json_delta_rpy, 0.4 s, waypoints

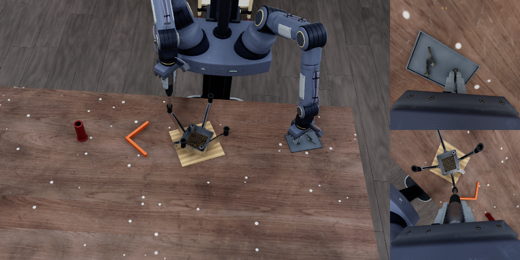R 435 -205 339, 0 -1 -100, 84 -54 0, 31. L 441 359 15, 0 0 -100, 66 -75 0, 4. Base. Camera 1623 -54 1661, -59 -2 -81, -7 100 2

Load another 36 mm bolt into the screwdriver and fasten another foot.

{"right": {"position": {"x": -0.1, "y": 0.0, "z": -4.2}, "rotation": {"roll": 0.0, "pitch": 0.2, "yaw": 0.3}, "grip": 0.00}, "left": {"position": {"x": 0.1, "y": 0.6, "z": -0.2}, "grip": 0.00}, "base": {"forward": 0.0, "left": 0.3, "turn_left": 0.0}}
